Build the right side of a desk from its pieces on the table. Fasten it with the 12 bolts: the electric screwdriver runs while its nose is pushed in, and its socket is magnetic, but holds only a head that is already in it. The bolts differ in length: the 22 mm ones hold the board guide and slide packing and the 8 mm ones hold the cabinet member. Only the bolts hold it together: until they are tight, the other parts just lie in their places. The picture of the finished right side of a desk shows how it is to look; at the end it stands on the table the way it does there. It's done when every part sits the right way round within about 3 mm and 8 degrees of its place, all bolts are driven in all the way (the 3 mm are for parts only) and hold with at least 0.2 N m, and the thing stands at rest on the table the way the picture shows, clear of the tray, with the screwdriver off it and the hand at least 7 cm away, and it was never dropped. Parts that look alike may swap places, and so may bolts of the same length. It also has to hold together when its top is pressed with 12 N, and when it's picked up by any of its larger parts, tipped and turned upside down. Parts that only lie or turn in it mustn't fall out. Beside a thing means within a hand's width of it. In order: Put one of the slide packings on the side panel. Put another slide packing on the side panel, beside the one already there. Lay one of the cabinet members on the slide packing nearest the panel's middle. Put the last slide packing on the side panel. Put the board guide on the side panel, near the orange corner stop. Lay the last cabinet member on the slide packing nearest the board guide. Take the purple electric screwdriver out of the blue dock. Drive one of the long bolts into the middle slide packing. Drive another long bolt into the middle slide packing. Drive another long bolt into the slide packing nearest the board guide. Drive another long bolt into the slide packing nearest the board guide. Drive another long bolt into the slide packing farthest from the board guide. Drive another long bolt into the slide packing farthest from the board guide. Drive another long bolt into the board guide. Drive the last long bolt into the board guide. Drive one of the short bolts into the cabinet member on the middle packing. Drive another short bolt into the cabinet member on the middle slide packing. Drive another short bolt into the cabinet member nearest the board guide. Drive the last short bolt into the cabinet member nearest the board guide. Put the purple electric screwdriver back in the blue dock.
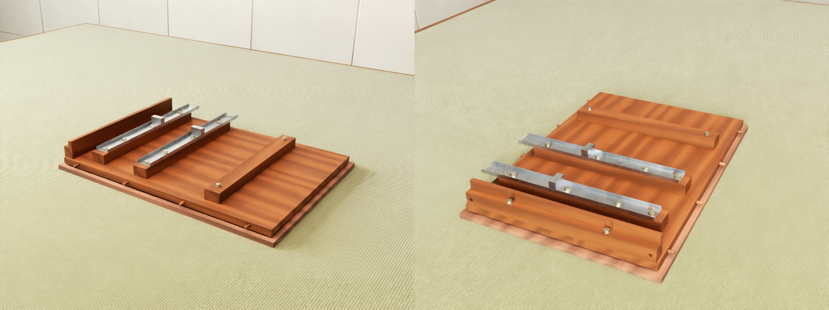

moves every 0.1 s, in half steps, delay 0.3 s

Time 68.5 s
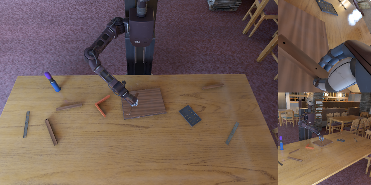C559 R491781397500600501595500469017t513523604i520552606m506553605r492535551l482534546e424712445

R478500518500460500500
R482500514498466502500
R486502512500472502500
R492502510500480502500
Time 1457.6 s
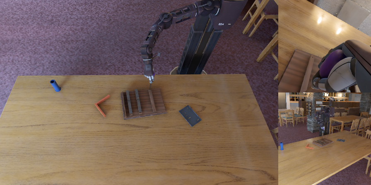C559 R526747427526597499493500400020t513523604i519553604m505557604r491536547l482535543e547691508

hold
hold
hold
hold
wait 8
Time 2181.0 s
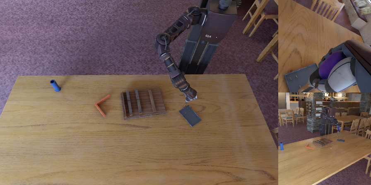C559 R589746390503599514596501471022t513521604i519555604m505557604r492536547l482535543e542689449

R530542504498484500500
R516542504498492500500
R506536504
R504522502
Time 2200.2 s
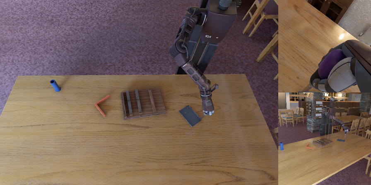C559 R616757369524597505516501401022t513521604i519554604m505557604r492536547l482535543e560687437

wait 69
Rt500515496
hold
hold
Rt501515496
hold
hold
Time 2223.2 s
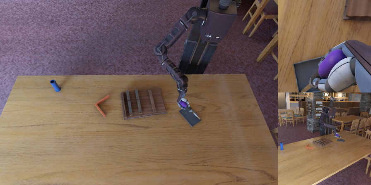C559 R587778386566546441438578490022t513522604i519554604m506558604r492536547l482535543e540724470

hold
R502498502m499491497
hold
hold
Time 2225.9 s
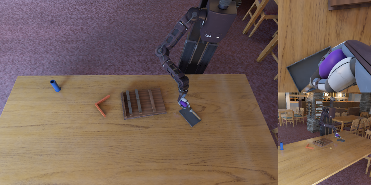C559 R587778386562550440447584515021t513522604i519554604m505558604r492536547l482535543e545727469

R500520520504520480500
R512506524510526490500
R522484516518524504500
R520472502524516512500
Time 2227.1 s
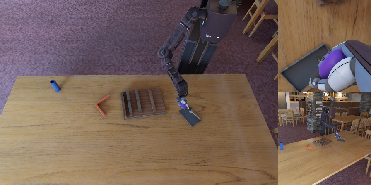C559 R586780385565551444465586538021t513522604i519554604m505558604r492536547l482535543e548727465

R520486516518524502500
R522474504524516512500
R516472488524504514500e513470450
R508478480522496510500
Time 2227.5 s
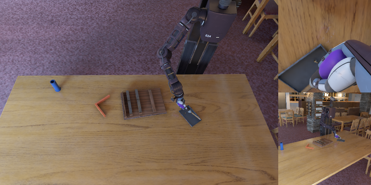C559 R586783389561548437481586547022t513522604i519554604m505558604r492536547l482535543e547729468

R496494478514490498500e511466456
R490510484508490486500
R486522496504498478500
R492530512502510474500
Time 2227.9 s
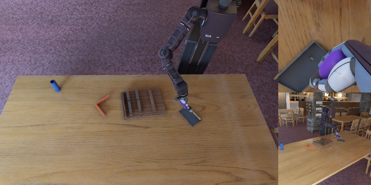C559 R587779386558559443477578558022t513522604i519554604m505558604r492536547l482535543e550723459

R502522522504520480500e488516526
R512506522510524490500
R520486514518522502500
R522474502524516512500
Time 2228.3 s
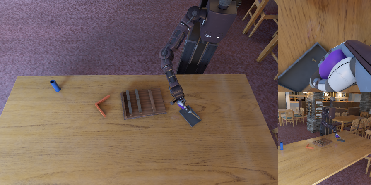C559 R585783387565551444490579560022t513522604i519554604m505557604r492536547l482535543e549725461

R518470490524506514500e517468454
R510478480522496510500e523460444
R498494478516490498500
R488512482508490486500e525482464
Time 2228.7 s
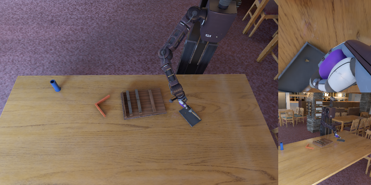C559 R587781389557559442497572570022t513522604i519554604m505557604r492536547l482535543e550722459

R486526496504498476500
R490528508502508474500e500506504
R504520520506520480500
R512504522510526490500
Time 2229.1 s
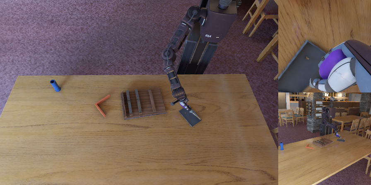C559 R586781386562561450496565576022t513522604i519554604m505557604r492536547l482535543e554718452

R524484516516524504500e480484504
R526472504522516512500t501514496e492446470
R518472488524504514500
R510476480522496512500e537456443
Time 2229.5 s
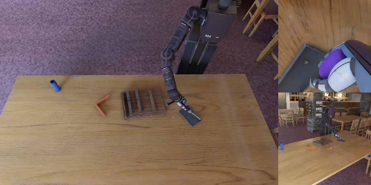C559 R586784389562556445514562578022t512522604i519554604m505557604r492536547l482535543e550719456

R506486484514494506500
Rt500514496
hold
R504500500
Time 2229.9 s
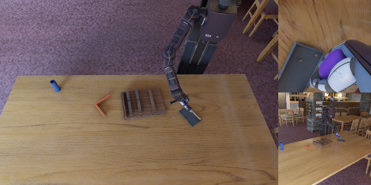C559 R588779387555568452511550586021t513522604i519554604m505557604r492536547l482535543e554710447

hold
hold
R504498500
R502496502
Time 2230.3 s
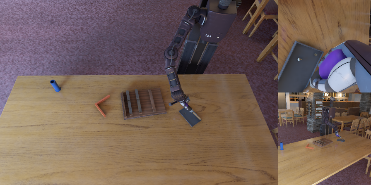C559 R588779387556569453511550586021t513522604i519554604m505557604r492536547l482535543e554710447

R498494502e494486496
R494492504
R488488508
R488484512500500502500e478484506
R494484516t499514496
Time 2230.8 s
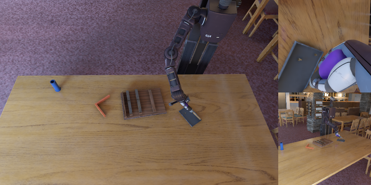C559 R587778387556569453511550586022t513522604i519554604m505557604r492536547l482535543e553709447

R500486518
R504490514500498500500m500492497
R506494508e492486500
R506496506
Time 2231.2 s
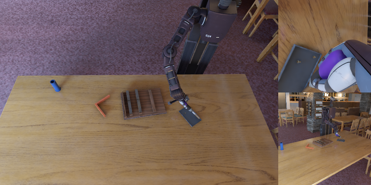C559 R585776389555569453510550586022t513522604i519554604m505558604r492536547l482535543e549706448

hold
hold
R502498502
hold
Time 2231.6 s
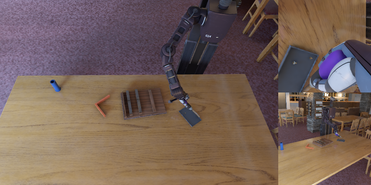C559 R586775390555569454510550586022t512522604i519554604m505558604r492536547l482535543e548704448

hold
Rt501514496
hold
Ri500494498
hold
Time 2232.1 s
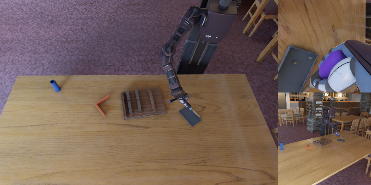C559 R586775390555569454510550586022t512522604i519554604m505558604r492536547l482535543e548704448

hold
hold
hold
hold
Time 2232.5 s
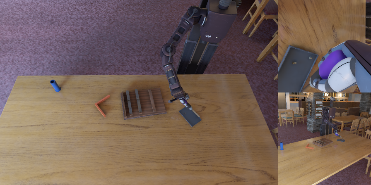C559 R586775390555569454510550586021t513522604i520554604m505558604r492536547l482535543e548704448

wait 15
Ri498494498
hold
hold
hold
hold
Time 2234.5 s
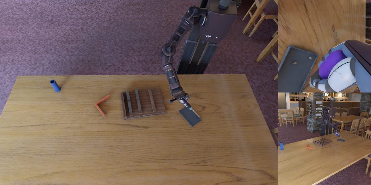C559 R586775390555569454510550586022t513522604i519554604m505558604r492536547l482535543e548704448

hold
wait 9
Rt501514497
hold
hold
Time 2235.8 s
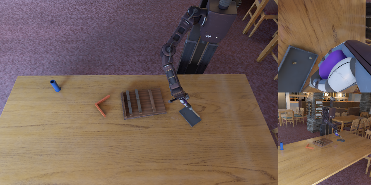C559 R586775390555569454510550586022t513522604i519554604m505558604r492536547l482535543e548704448

hold
hold
Rt500514496
hold
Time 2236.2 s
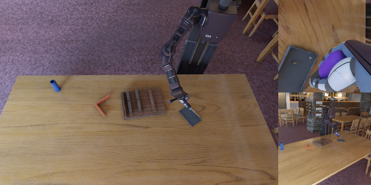C559 R586775390555569454510550586022t513522605i519554604m505558604r492536547l482535543e548704448

hold
Ri500494498
hold
Rm500492498
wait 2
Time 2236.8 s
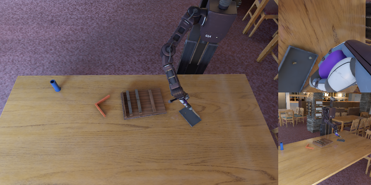C559 R586775390555569454510550586022t513522604i519554604m505558604r492536547l482535543e548704448

Rm500491497
hold
hold
hold
hold
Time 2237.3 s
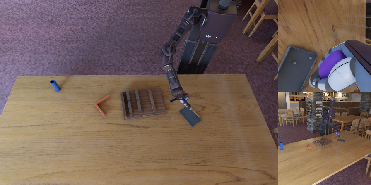C559 R586775390555569454510550586022t513522604i520554604m506558605r492536547l482535543e548704448

hold
hold
hold
hold
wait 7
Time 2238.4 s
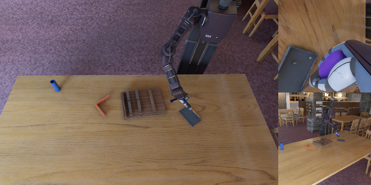C559 R586775390555569454510550586022t513522604i520554604m506558605r492536547l482535543e548704448

hold
hold
hold
hold
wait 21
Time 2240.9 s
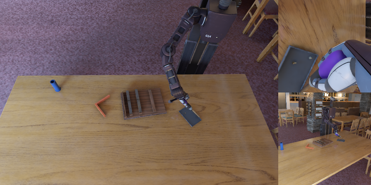C559 R586775390555569454510550586022t513522604i520554604m506558605r492536547l482535543e548704448

hold
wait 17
R504496502498500502500
R504492502496498504500e498484496
R504486500492492510500e496468490
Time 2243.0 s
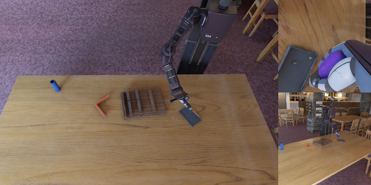C559 R586775390555569454510550586022t513522604i520554604m506558605r492536547l482535543e548704448

R504482498488486514500t501513496e498450484
R508476500484482520500e500436480
R508474500480478522500e506422476
R508472500480476524500e516416474
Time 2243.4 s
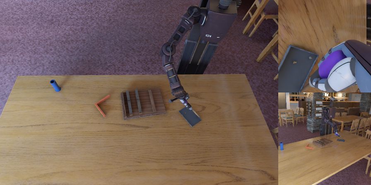C559 R586774390554570453505553584022t513522604i520554604m506558605r492536547l482535543e547699447

R508472500480476526500e524416474
R510468498480474526500e534418473
R510472500480474526500e542424475
R508472496482472524500t500513496
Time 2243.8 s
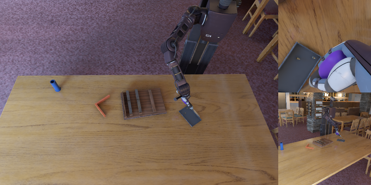C559 R587770389550572452484563576022t514522604i520554604m506558604r492536547l482535543e550683442

R508474496482472524500m499491496
R506478494488478518500
hold
Rm500491497
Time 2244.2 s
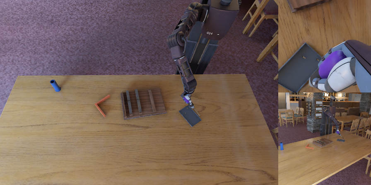C559 R589765389547574451460567563022t514522604i520554604m506558604r492536547l482535543e558669437

R500498502500500500500
hold
hold
hold
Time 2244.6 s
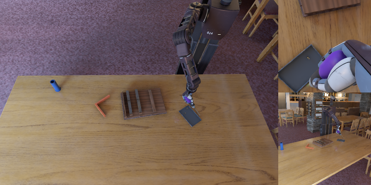C559 R589763388546574452452567557021t514522604i520554604m505558604r492536547l482535543e560666436

hold
Rt499514497e506494498
hold
hold
Rt501514496
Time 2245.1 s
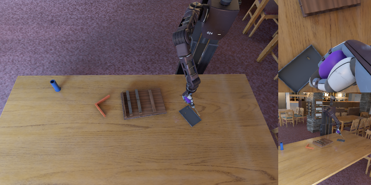C559 R589763388546574452452567557021t513522604i520554604m505558604r492536547l482535543e561666436

hold
hold
hold
hold
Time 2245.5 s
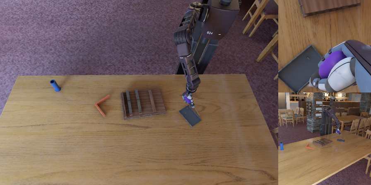C559 R589763388546574452452567557021t513522605i520554604m505558604r492536547l482535543e561666436

hold
hold
hold
hold
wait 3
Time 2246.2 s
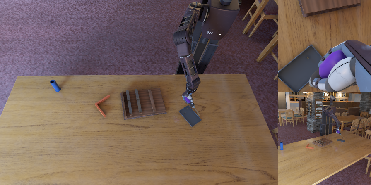C559 R589763388546574452452567557021t513522604i520554604m505558604r492536547l482535543e561666436

hold
hold
hold
hold
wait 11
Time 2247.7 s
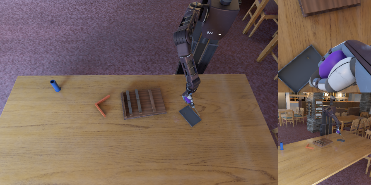C559 R589763388546574452452567557021t513522604i520554604m505558604r492536547l482535543e561666436

hold
hold
hold
Ri499495499
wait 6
